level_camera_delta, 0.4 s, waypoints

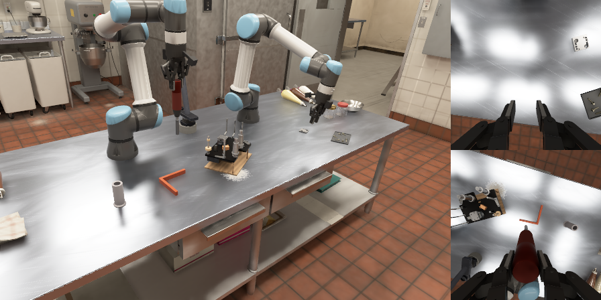R -173 343 1196, -2 100 3, -60 1 -80, 37. L 487 598 1530, -15 99 7, 72 6 69, 34. Camera 775, 2 46 89, 100 -4 0

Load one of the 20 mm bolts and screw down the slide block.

R500499500499500500464 L615543581496516493500
